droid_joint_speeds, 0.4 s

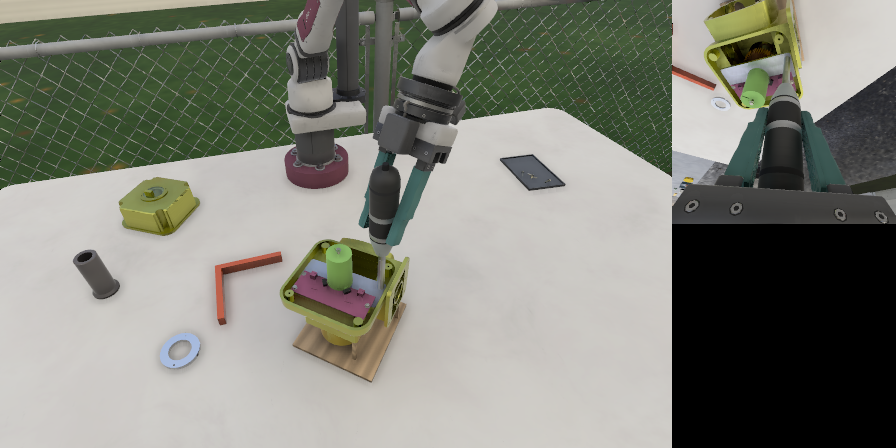R joints -10 39 65 -49 83 54, 532 -3 250, 21 -36 -91, 87 49 0, 35. Camera 866 -125 561, -74 15 -65, 22 97 -4

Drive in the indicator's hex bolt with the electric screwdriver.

[0.02, -0.07, -0.20, -0.08, 0.30, -0.23, 0.68]
